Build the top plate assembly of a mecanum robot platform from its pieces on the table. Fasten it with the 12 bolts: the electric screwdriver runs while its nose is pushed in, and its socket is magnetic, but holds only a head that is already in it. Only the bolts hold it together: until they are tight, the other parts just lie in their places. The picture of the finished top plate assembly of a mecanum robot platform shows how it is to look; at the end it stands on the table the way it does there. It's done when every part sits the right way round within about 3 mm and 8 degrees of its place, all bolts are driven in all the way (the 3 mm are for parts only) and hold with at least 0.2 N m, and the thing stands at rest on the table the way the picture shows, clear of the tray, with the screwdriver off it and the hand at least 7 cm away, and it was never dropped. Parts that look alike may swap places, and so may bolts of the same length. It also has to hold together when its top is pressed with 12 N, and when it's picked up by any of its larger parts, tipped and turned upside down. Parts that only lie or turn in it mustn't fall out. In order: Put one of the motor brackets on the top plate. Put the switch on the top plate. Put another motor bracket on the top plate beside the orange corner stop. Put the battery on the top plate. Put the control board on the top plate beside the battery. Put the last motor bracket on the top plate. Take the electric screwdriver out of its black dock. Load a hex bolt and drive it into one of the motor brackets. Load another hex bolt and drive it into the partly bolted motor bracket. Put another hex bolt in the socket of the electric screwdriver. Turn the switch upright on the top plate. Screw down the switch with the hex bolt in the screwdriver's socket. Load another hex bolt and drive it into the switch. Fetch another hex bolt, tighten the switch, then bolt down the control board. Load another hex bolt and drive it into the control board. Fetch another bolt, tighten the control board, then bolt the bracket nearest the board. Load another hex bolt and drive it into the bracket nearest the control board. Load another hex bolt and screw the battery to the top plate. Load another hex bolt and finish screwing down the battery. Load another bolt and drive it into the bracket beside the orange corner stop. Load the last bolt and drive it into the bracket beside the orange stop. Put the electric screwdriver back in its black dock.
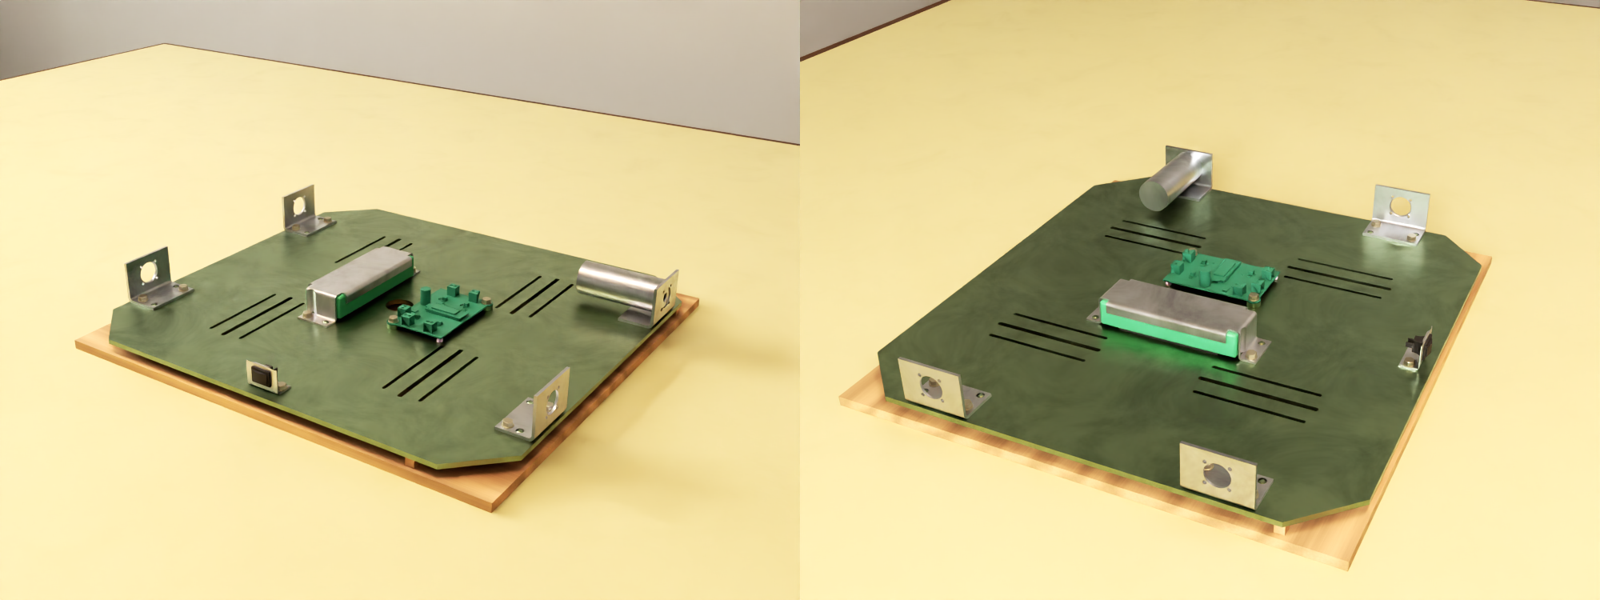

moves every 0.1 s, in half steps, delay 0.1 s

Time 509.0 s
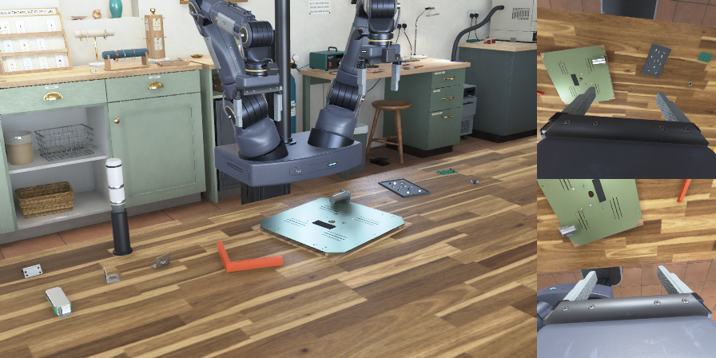C518 R489588645499600501414500448110e452513711 L574573667500600500586500551110e582515745

R501498502 L501498502
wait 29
R501496504 L501496504
R501484504e500486500 L499486504e500486500
R499470502e500470500 L499472502e500470500
R499466502e501464498 L501466502e500464500
R501476502 L501474502
Re501488498
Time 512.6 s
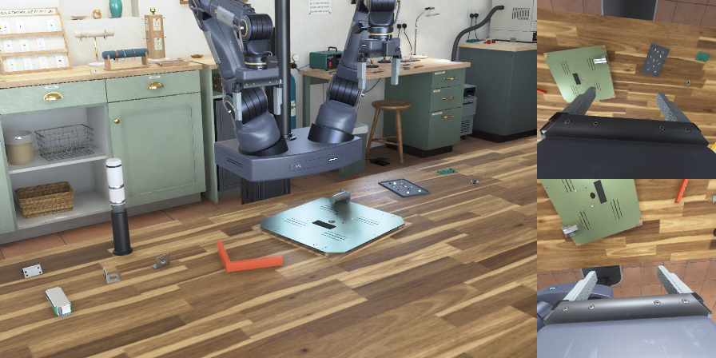C518 R489583645499600500414500448110e452508712 L574568667500600500586500551110e582510746

R501496502
hold
hold
L501498504
hold
hold
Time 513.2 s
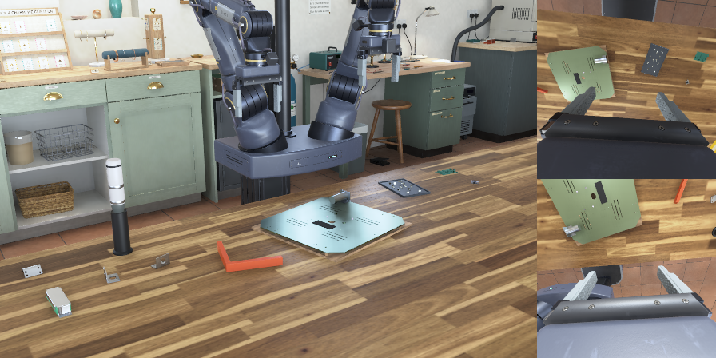C518 R489582645499600501414500448110e452507711 L574567667500600500586500551110e582508745

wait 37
B501499500
B504493500
B509483500
B514473500
B519466500
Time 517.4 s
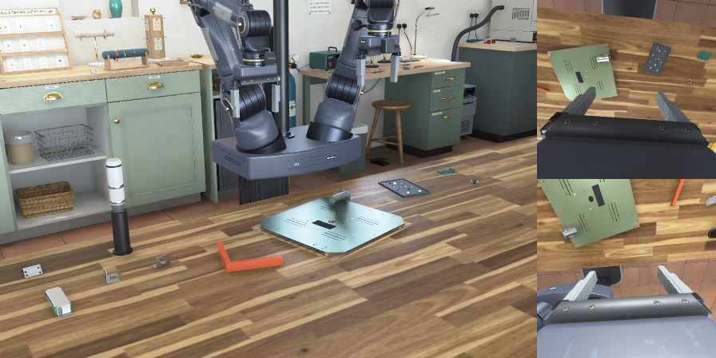C518 R487582640499600500414499448110e450507708 L571567663500600500586501551110e580508742

B523458500
B526451500
B529446500
B530444500
B532441500
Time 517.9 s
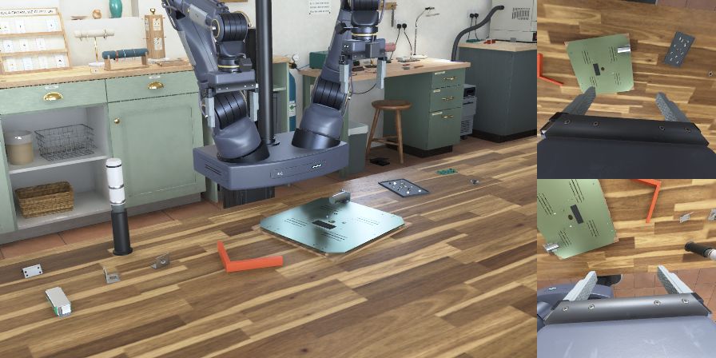C518 R471582615499600500414500449110e437507685 L556567638500600500586500551110e566508719

B531442500
B530446500
B528448500
B524454500
B522460500
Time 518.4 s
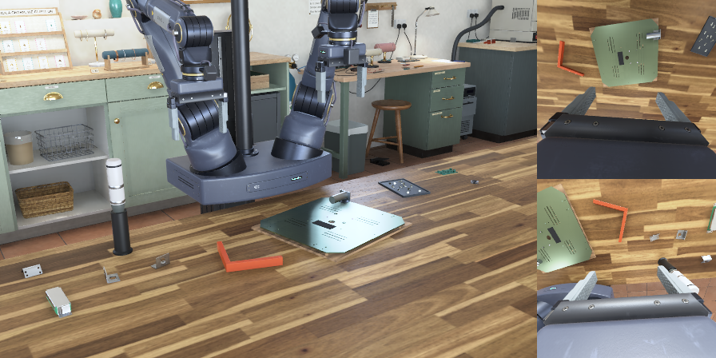C518 R454582585499600501414500449110e419507655 L539567608500600500586500551110e548508689

B518468500
B513477500
B507487500
hold
hold
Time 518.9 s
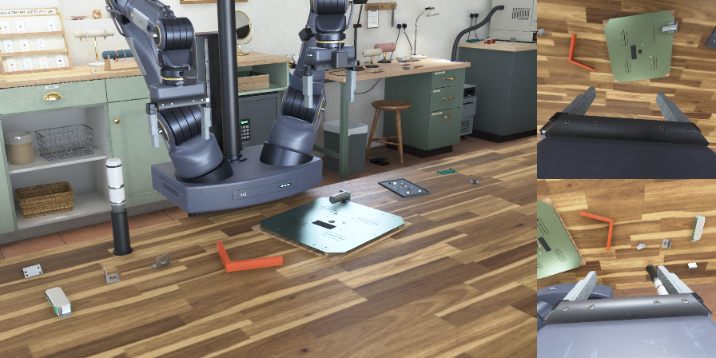C518 R446582572499600501414500449110e409507640 L531567595500600500586500551110e539508674

hold
hold
hold
hold
hold
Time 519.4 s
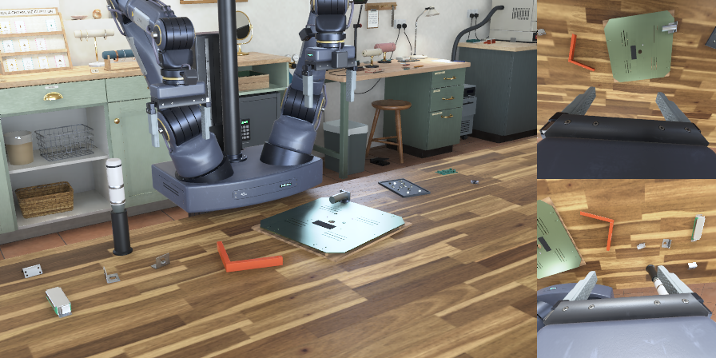C518 R446582573499600501414500449110e410507639 L531567595500600500586500551110e539508673

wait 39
R499502502500498500460
R496512501500496500460
R494522500500490500460
R491526498500480500500
R491530496500472500500
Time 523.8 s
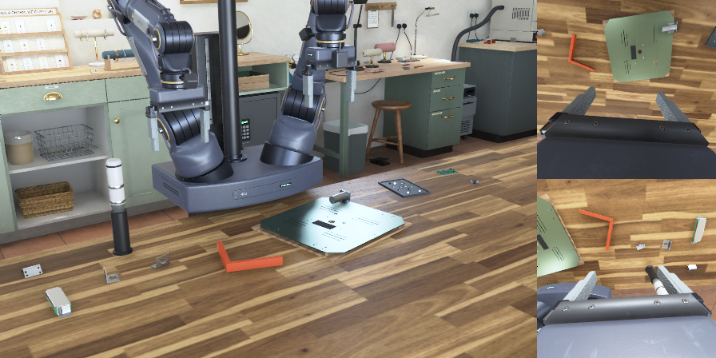C518 R446585572499600501416500445110e410507639 L531567595500600500586500551110e539508674

R489532497498468501460
R489534497498464501460
R489534497500464500460
R487534497500464500460
R487534497500464500472
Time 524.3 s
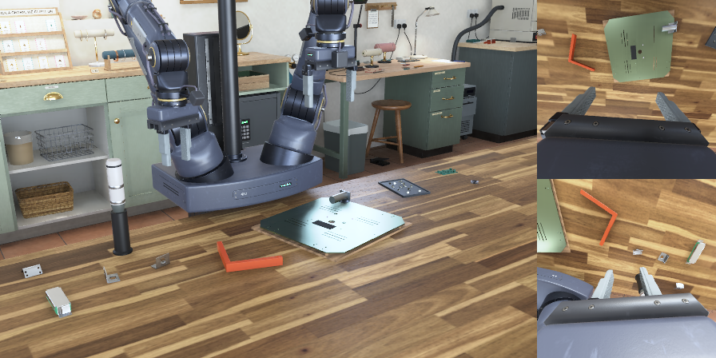C518 R442594571499600501437500422039e411507636 L531567595500600500586500551110e539508674

R489534497500464500500
R489536497500464500500
R489534497498464501500
R489534497498466499500
R489534499499466498500
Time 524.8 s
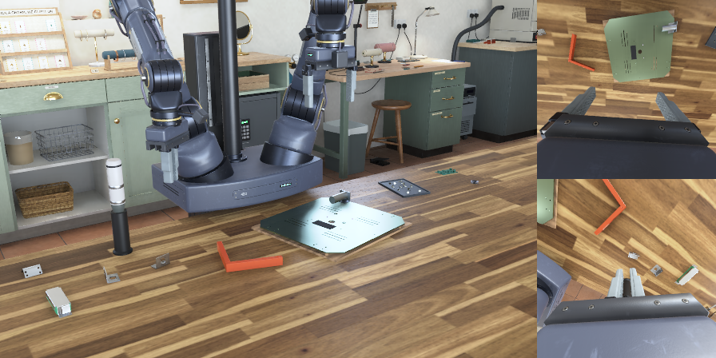C518 R439604569499600500468500405011e413507632 L531567595500600500586500551110e539508674

R489534497500464500500
R490534494498464501500
R490534494498464501500
R489534497500464500500
R491534496500466500500
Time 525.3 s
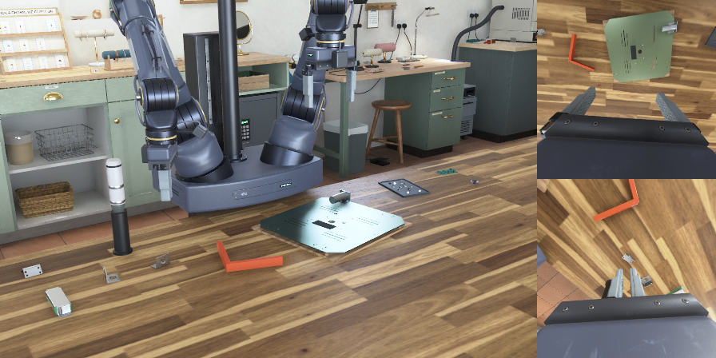C518 R436614567500600500502500400011e415508626 L531567595500600500586500551110e539508674

R491536498500464500500
R491536498498464501500
R493534496498464501500
R493534498500464500500
R493534498500464500500
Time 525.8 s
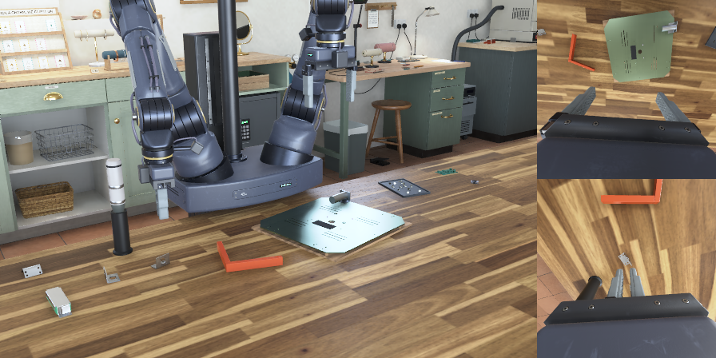C518 R433625566500600500535500406011e416511618 L531567595500600500586500551110e539508674

R493534498500464500500
R496532499500466500500
R496530499498468501500
R498534501498470501500
R499540502500476500500
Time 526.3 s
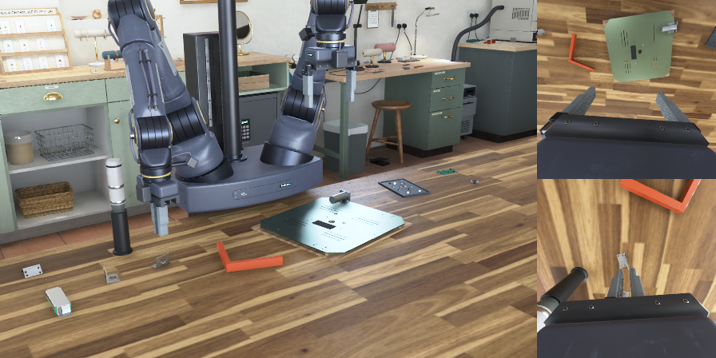C518 R432634565500600500564500423011e417514611 L531567595500600500586500551110e539508674

R499538502500488500500
R501528502499496498500
R501516502
hold
hold
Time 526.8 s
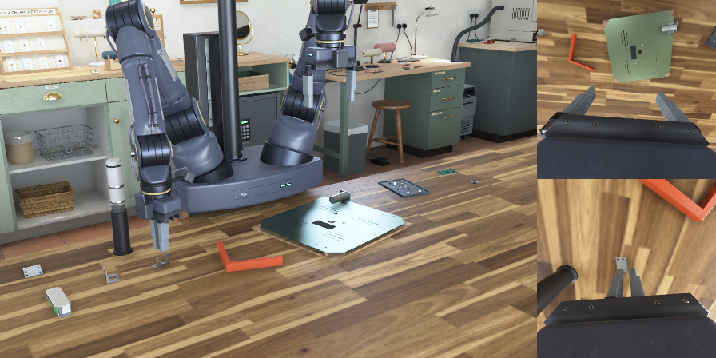C518 R431643565501600500573500431011e417519604 L531567595500600500586500551110e539508674

hold
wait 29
R501500502
R502504501
R502510501
R501518502
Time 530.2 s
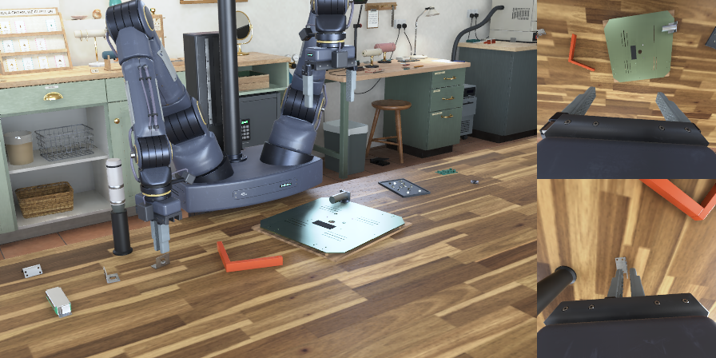C518 R432644564501600500572500431011e417519603 L531567595500600500586500551110e539508674

R501522502
R501518502
R501512502
R501508502
hold
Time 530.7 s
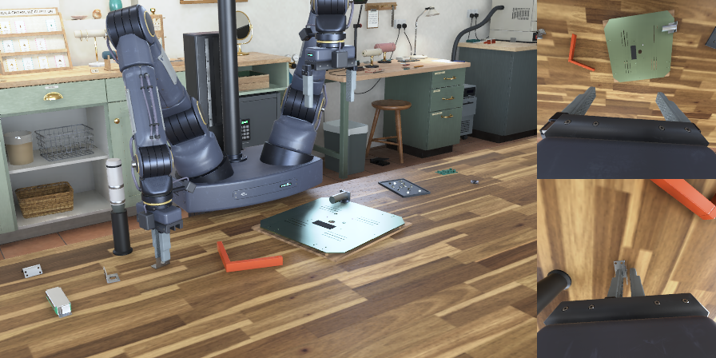C518 R432649564501600500572500431011e418522599 L531567595500600500586500551110e539508674

R499502504
R501500502498500501488
hold
R501498502
hold
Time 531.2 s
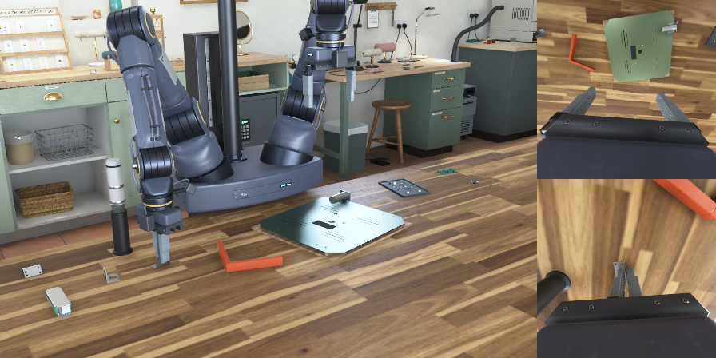C518 R432650564500600499572499431001e418522599 L531567595500600500586500551110e539508674

hold
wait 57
L501500504500500500460
R501492502 L509504510500500500460
R501484502 L520510520499502502460
R502474501 L532520535499506511460
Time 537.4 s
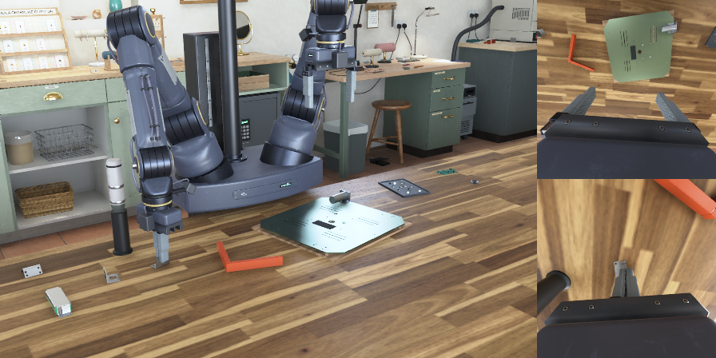C518 R432650564500600499572499431001e418522599 L532568596500600500586500551103e539508674

R505466503 L543528546501510518460
R511460503500508500500 L549528553499514527460
R518458506502516499500 L549526551496516530465
R527462507500520500500 L549524551492516531500
R535470505501522502500 L548524549487514530500
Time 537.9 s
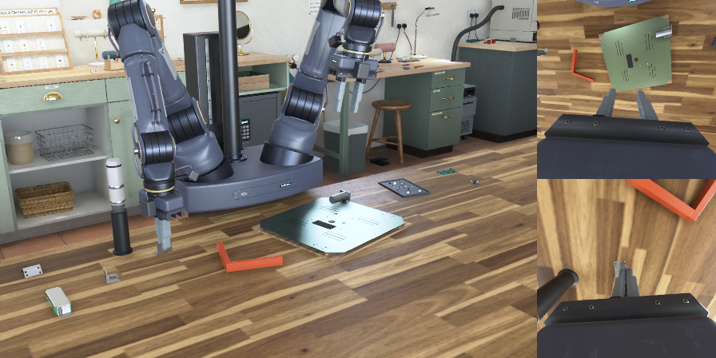C518 R434641565500600500568500427001e418517606 L543575607480598500589518542031e549507685

R539474506501524502500 L548524549483510531500
R541478508500526500500 L548524547483508529500
R544480509500526500500 L550522547478506527500
R546482509500524500500 L550524547474502526500
R546484509499524498500 L550526547473500522500
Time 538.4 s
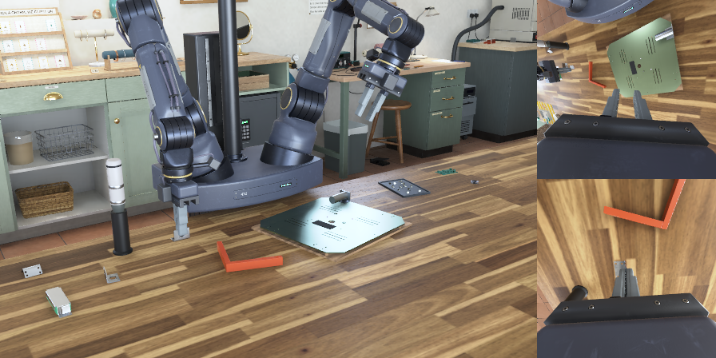C518 R445634566499600500549500413001e422514609 L556581620453588488583548528025e555508697

R546488509500524500500 L552524546472498518500
R550488509500524500500 L554522546469494515500
R552488509500524500500 L555522545468490513500
R550488509500526500500 L557522545469486508500
R550490508500524500500 L556522541470484504500
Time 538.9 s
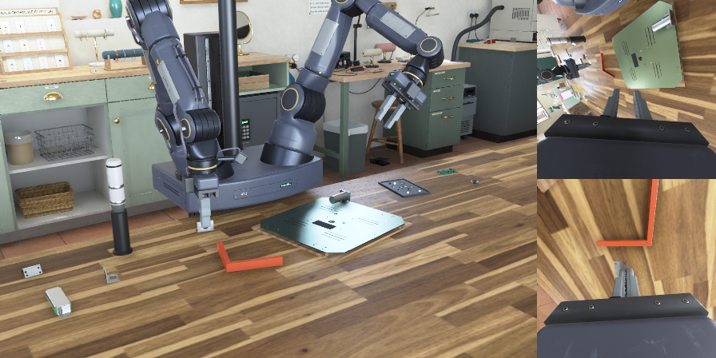C518 R458630568499600500528500404001e428513610 L571588632440571462572568514025e558509704

R552490509499524498500 L559524542469482500500
R554490508499524498500 L561526544470478496500
R554492508500524500500 L559526544475476492500
R554496510500524500500 L560526548477476490500
R552498509500524500500 L562526548480474487500
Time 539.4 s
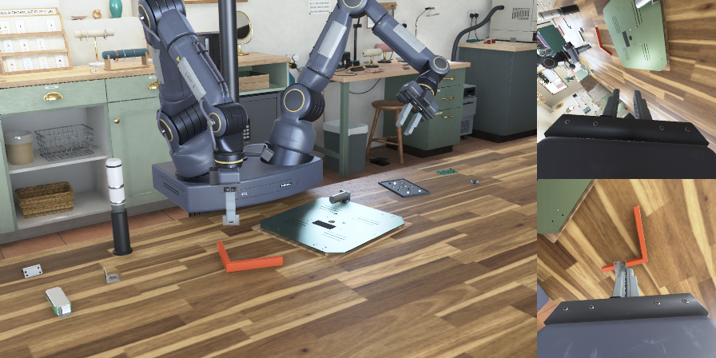C518 R473628570499600500504500400001e436513609 L588595644451556433571570508025e562511707

R550498509500524500500 L564526545483472484500
R552498509499524498500 L562526548487472483500
R552500509499526498500 L563526550489472482500
R553500507500526500500 L563526550493470481500
R553500507500524500500 L563528550497470480500
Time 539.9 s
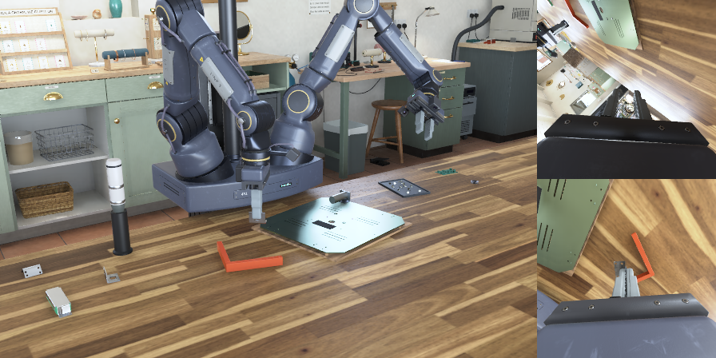C518 R488628573499600499481499402001e446514608 L606602657479550416577561517025e567514709

R552500507500524500500e547508504 L561528550499470480500
R550502508500524500500 L559528551503470479500
R548504508499524498500 L561530550507470480500
R546506509499524498500 L561532550509470481500
R545506507500524500500 L558530549511470480500
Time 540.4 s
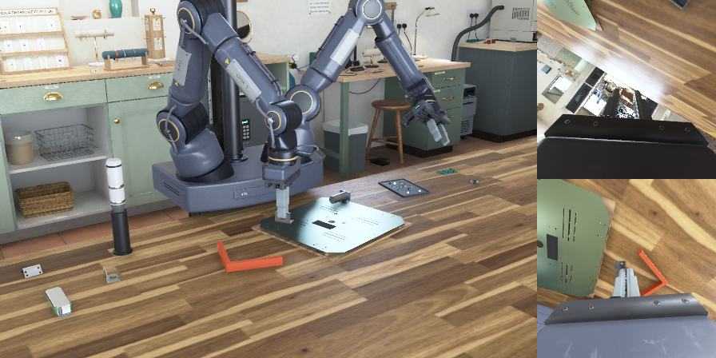C518 R503629574499600500458499409001e458516609 L624611670512551415580546539025e571518711

R543508507500524500500 L553528544514472482500
R541512508499524498500 L551530544517472485500
R541514508499524498500 L552532546519472487500
R537516507500524500500 L549532545521472486500
R531520508500522500500 L547532545524474488500
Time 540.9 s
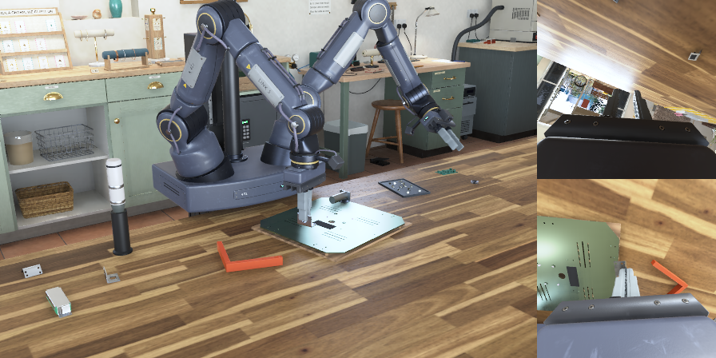C518 R516632576499600500438499421001e469520609 L640620683542558430571526565025e575520712

R522528505500516500500 L545532544525474491500
R513532503499512498500 L540532541525476493500e515510479
R505532503 L536536540526476495500
R500528500 L531538537524478498500
R498522501 L522542529518484499500
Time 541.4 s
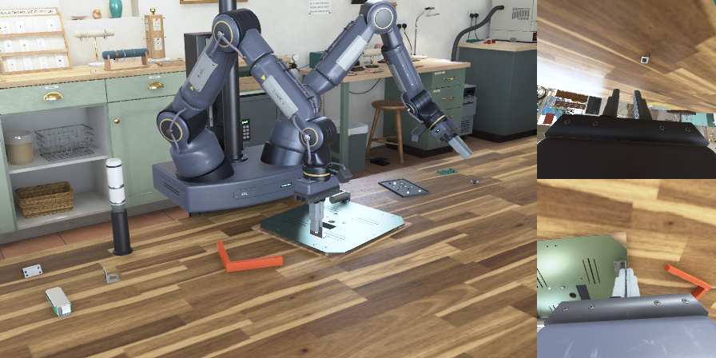C518 R522640577499600500427499431001e477525609 L653630695561567457555504584025e579524708

R498514499 L513544517512490499500
R496510499 L504534509506494500500
R496508499 L499520502
R496504501 L498508501
hold
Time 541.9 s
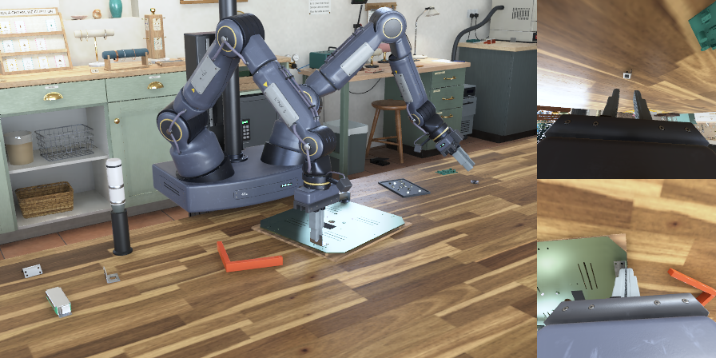C518 R522644577499600500428499431001e479528607 L657641699564571470547495588025e585530704

hold
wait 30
R498500501
R498502501
R498504501
hold
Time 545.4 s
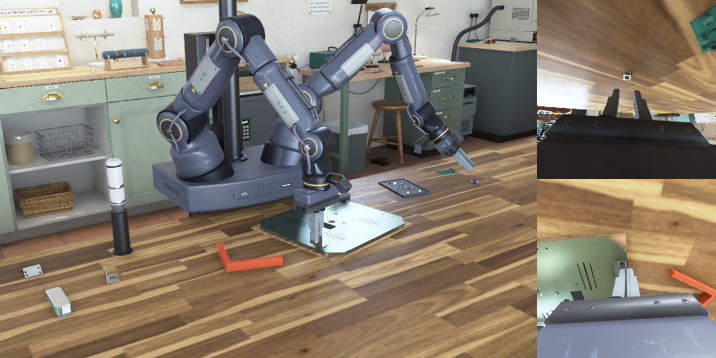C518 R522645577499600500428499431001e479528607 L657641699564571470547495588025e586530704

R498500501
R498500501
R498502501
R496502501
hold
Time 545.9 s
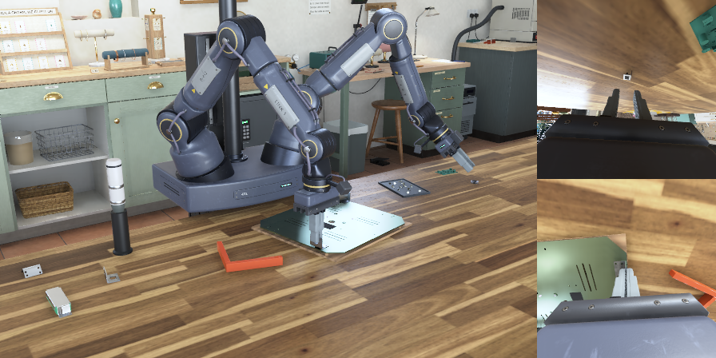C518 R522646577499600500428499431001e479528607 L657641699564571470547495588025e586530704

R496502501
R496504501
hold
R496506501
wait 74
R499502502501500502514
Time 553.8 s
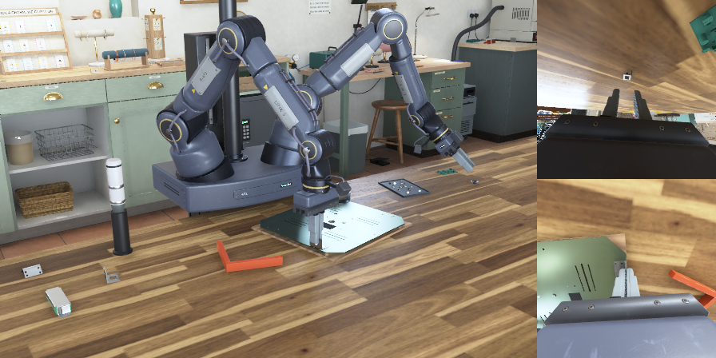C518 R522646577499600500428499431001e479528607 L657641699564571470547495588025e586530704

R499502502501500502511
hold
hold
hold
hold
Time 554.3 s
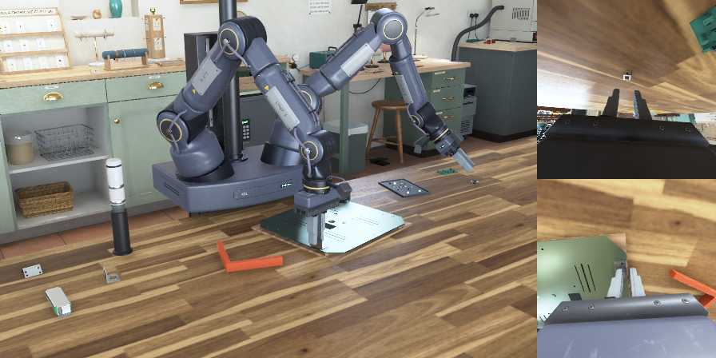C518 R522647577498600500428499431012e480529607 L657641699564571470547495588025e586530704

R498496501
R498488501 L498502501
R498478501 L501510502
R498464501 L501522502499502498500
R498456501 L501530502
R498462501 L502532501
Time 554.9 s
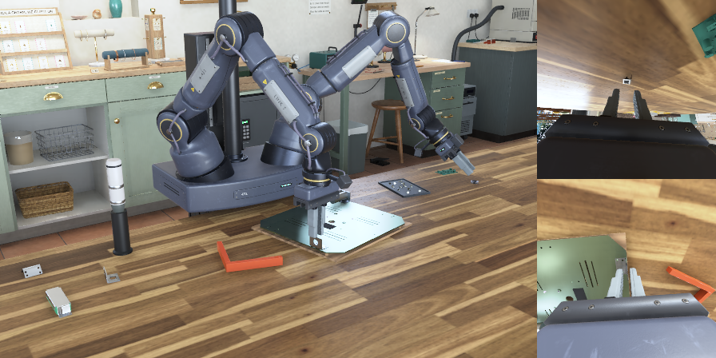C518 R522641577498600500428499431012e478526608 L657645699564570469548495588025e588532703

R498476501 L506526500500502500500
R498488501 L508518498
L509510496
L507506494
L503502497
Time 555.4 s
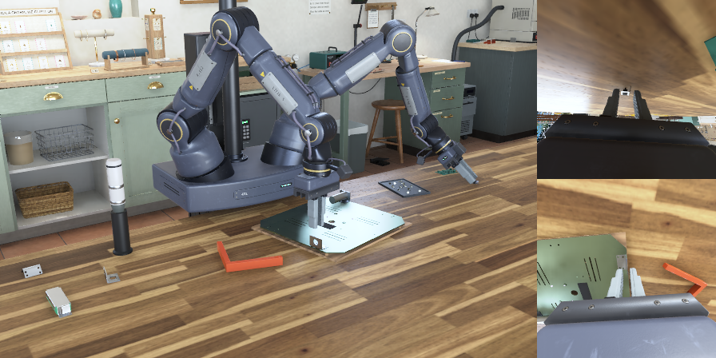C518 R522636577498600500428499431012e476524610 L660651699564570468549495587025e592539702

L500500500
hold
hold
L498498501500500500496
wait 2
L498498501500500500496
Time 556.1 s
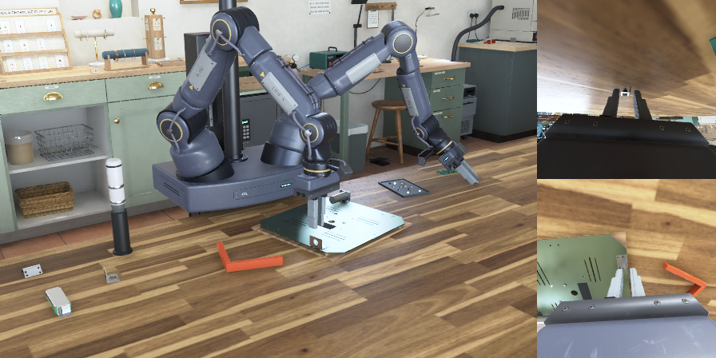C518 R522636577498600500428499431012e476524610 L660651698564570468549495587022e593539701

hold
L498498501499500498496
hold
L496498501502500499496
hold
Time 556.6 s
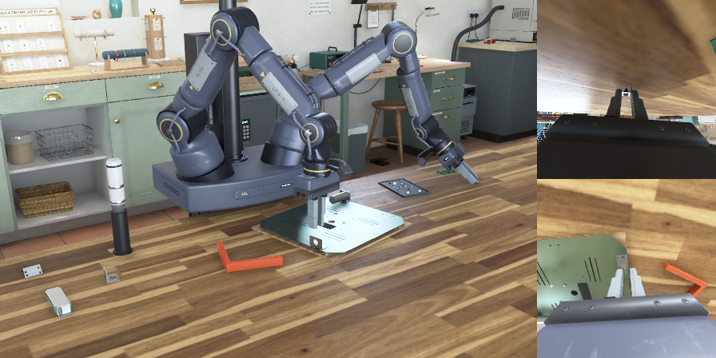C518 R522636577498600500428499431012e476524610 L660651698564570468548495587016e593540701

L498498501500500500500
L498498501
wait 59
R496498499 L498494501
R489498499 L498484499
R481498497 L497470495498500501500
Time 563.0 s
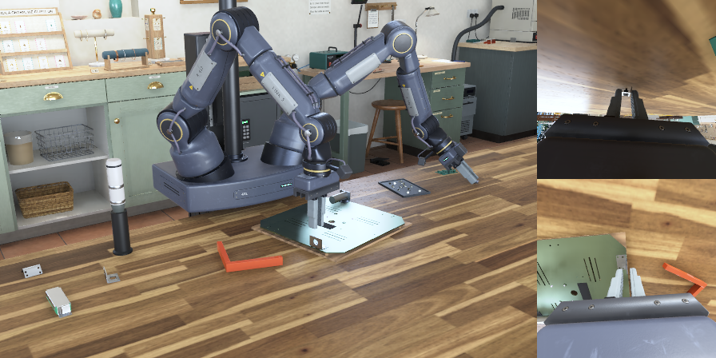C518 R522636577498600500428499431012e476524610 L660651698564570469549494587016e593539701

R470500496 L491454488492504502500
R459500492502502499500 L482448480486512504500
R447498487502504499500 L476456471478518504500
R436496484502506499500 L469468463473520507500
R431494483502506501500 L464476460472522512500
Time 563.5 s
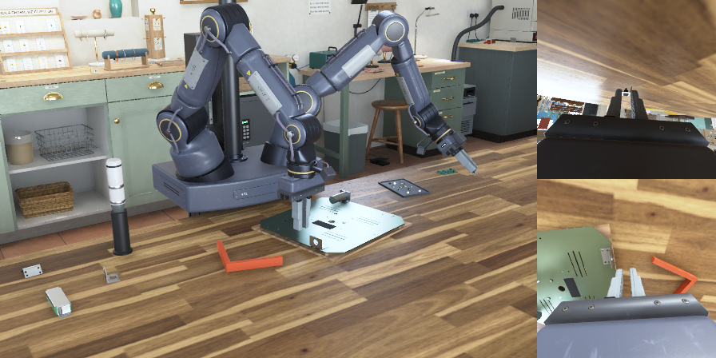C518 R511636575498600501426500432012e470522608 L656640693559567454557507582016e587532705

R429494484502506501500 L462478456474524513500
R432494485501506502500 L460480459477522514500
R430494485501506502500 L457482455475522517500
R430496487502506501500 L455484456478524518500
R430496487502506501500 L455484456480524520500
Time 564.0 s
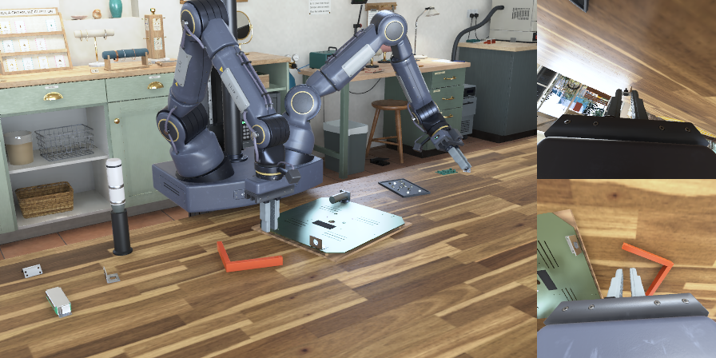C518 R492635570497600503422500437012e459518607 L645635681537560429569534564016e587532708

R432494485502506501500 L453486455483524521500
R431492483 L448488454485524523500
R429494482500506500500 L446488454488524524500
R431496483501506502500 L449486456490524525500
R431496483502506501500 L449488456492526525500
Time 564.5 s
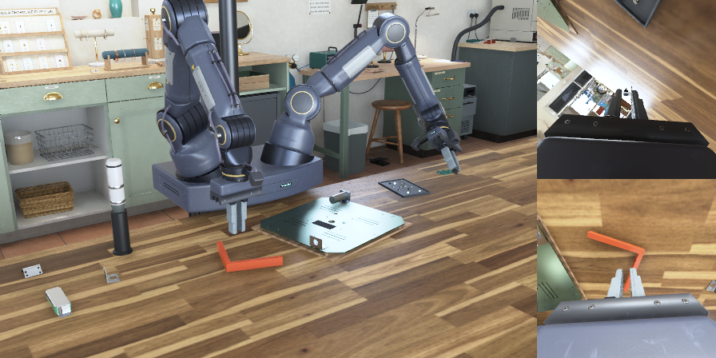C518 R474634566497600504419500441012e448516606 L632632668506554416571557542016e588533707

R431494481502506501500 L447490456495526526500
R431494483502506501500 L447492456498524525500
R430494485501506502500 L449492456501526527500
R430494487501506502500 L447492456503526526500
R432494487502506501500 L447492458505524526500
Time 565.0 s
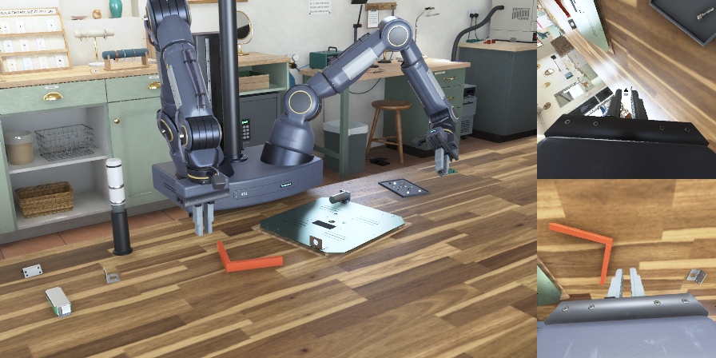C518 R455632561496600506416500446012e438515605 L618630656472549418562574524016e590535701

R430494485502506499500 L447492458509524525500
R430494485500506500500 L449494458512526524500
R430496485501506502500 L450494459514526521500
R432498485502506501500 L450496459516524521500
R432498485502506501500 L448496460520524520500
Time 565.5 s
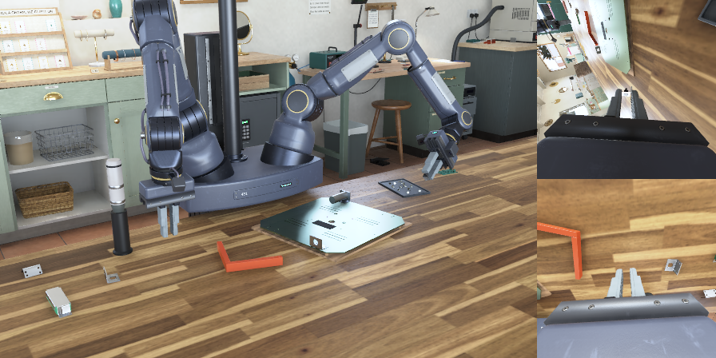C518 R436631557496600508413500451012e431515605 L604628644443548433549585519016e591537692

R432500485502506501500 L450496461521524517500
R432502485501506502500 L453496463523522515500
R434504484501506502500 L455496464524520512500e485504444
R432506487502506501500 L453498463527522509500
R433510489502506501500 L453500463529522507500
